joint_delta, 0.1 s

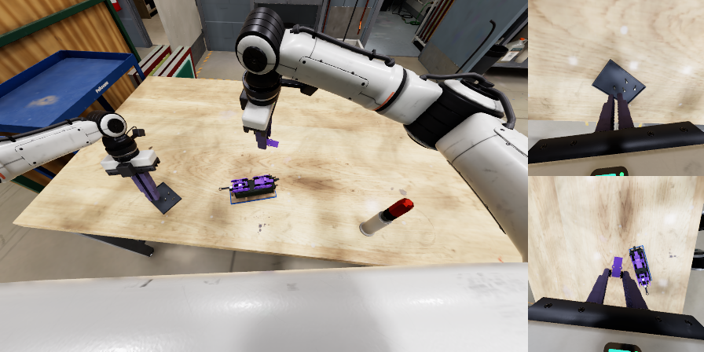R joints 82 12 -75 91 67 -102 2, 505 -17 228, 25 -3 -97, -92 31 -25, 32. L joints 70 53 -88 78 90 -87 -151, 435 366 43, -27 -3 -96, 10 -100 0, 8. Torso joints 385. Base. Head -2 56. Camera 141 -3 582, 56 -2 -83, -4 -100 0

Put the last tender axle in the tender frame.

R486454483471499518451498 L500500500500500500500501 B500500500
